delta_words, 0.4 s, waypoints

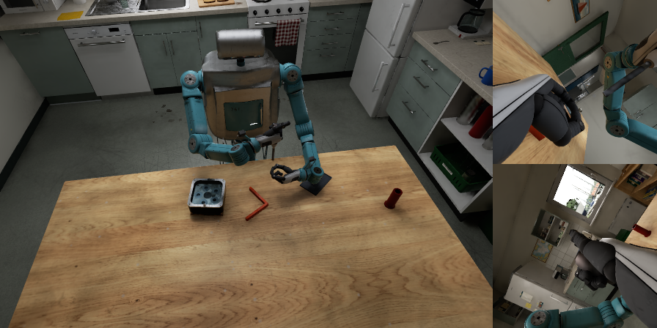R 111 748 911, 32 -29 90, 95 8 -32, 0, tips 66 95 79, 21 31 69, 5 31 59. L 87 996 863, -86 -21 46, 46 3 89, 0, tips 18 -41 106, 19 -53 107, 7 -45 63. Base. Camera 1902, -2 75 67, 100 3 0

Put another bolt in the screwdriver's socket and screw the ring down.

R left 8 down 31 away 3 ccw 8t498501500i500501496m501503498 L right 0t504485491i503515488m500500501 B500500500
